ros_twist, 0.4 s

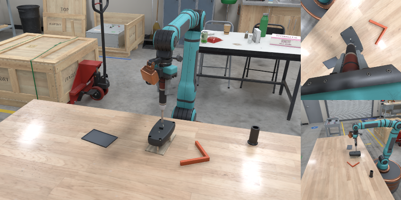R 520 -45 264, 0 0 -100, 45 90 0, 33. Camera 1648 191 787, -87 -23 -44, -26 97 1

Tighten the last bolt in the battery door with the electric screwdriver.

twist: {linear: {x: -0.009, y: 0.003, z: -0.013}, angular: {x: 0.00, y: 0.00, z: 0.00}}
gripper: {position: 0.000}
